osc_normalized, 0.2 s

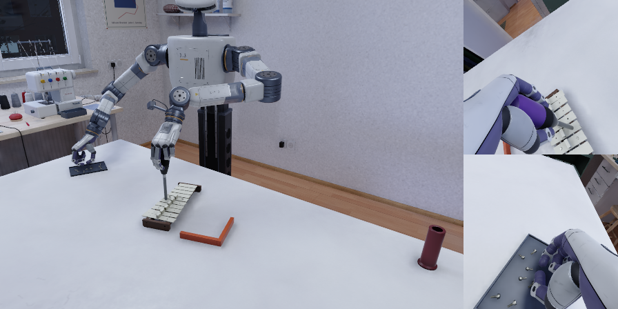R 502 -348 16, 18 26 -95, 82 -57 0, 0, tips 17 36 106, 19 58 108, 6 44 74, -10 41 66, -21 39 59. L 650 146 171, -1 -1 -100, -100 0 1, 27, tips 15 -23 124, 23 -65 125, 7 -65 125, -10 -44 56, -22 -42 51. Base. Camera 1510 714 617, -87 -33 -38, -36 93 1

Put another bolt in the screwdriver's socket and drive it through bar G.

[0.000, 0.000, 0.000, 0.000, 0.000, 0.000, 0.99, 0.000, 0.000, 0.000, 0.000, 0.000, 0.000, 0.000, 0.000, 0.000, 0.000, 0.000, 0.000, 0.000, 0.000, 0.000, 0.001, 0.010, -0.013, 0.000, 0.000, 0.000, 0.74, 0.000, 0.000, 0.000, 0.000, 0.000, 0.000, 0.000, 0.000, 0.000, 0.000, 0.000, 0.000, 0.000, 0.000, 0.000, 0.000, 0.000, 0.000]
